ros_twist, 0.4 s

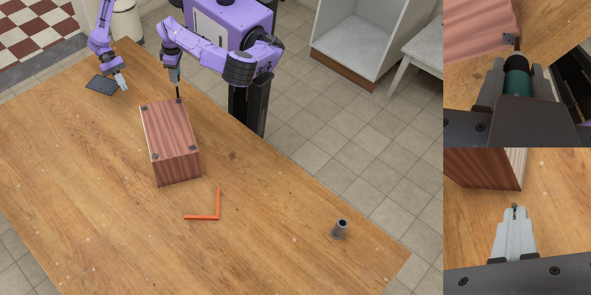R 452 -187 945, 6 69 -72, 98 -16 -8, 2. L 319 10 1069, 1 0 -100, -80 -61 -1, 31. Base. Camera 929 951 2122, -39 -44 -81, -74 67 0

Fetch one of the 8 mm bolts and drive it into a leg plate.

right_twist: {linear: {x: 0.006, y: 0.210, z: 0.079}, angular: {x: 0.57, y: -0.20, z: 0.06}}
right_gripper: {position: 0.000}
left_twist: {linear: {x: 0.000, y: 0.000, z: -0.001}, angular: {x: 0.00, y: 0.00, z: 0.00}}
left_gripper: {position: 0.000}
cmd_vel: {linear: {x: 0.000, y: 0.000}, angular: {z: 0.000}}
